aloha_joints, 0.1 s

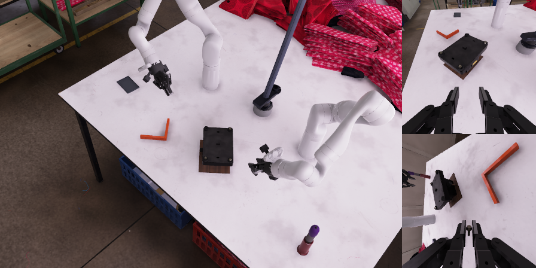R joints -62 35 -34 118 -29 57 59, 375 -331 173, 7 73 -68, 17 -68 -71, 11. L joints -50 40 -44 106 -20 63 122, 420 264 201, -13 -73 -67, -98 18 0, 37. Camera 1298 722 1573, -47 -42 -78, -69 72 3
[-0.881, 0.699, -0.762, 1.846, -0.350, 1.100, 2.134, 0.44, -1.081, 0.605, -0.586, 2.063, -0.501, 1.001, 1.029, 0.13]

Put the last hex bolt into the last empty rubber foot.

[-0.881, 0.699, -0.762, 1.846, -0.350, 1.100, 2.135, 0.44, -0.996, 0.675, -0.606, 1.988, -0.448, 1.089, 1.018, 0.08]
